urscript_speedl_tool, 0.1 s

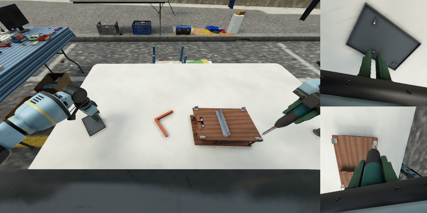R 477 342 228, 1 100 0, 27 0 -96, 33. L -379 573 363, 0 100 0, -86 0 52, 11. Base. Camera 614, 0 78 62, 100 0 0

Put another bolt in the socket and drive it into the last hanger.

speedl(in_tool([0.000, 0.000, 0.000, 0.00, 0.00, 0.00]), a=5) # right
rq_move(255) # right
speedl(in_tool([0.000, 0.000, 0.000, 0.00, 0.00, 0.00]), a=5) # left
rq_move(230) # left
set_base([0.000, 0.000, 0.00])
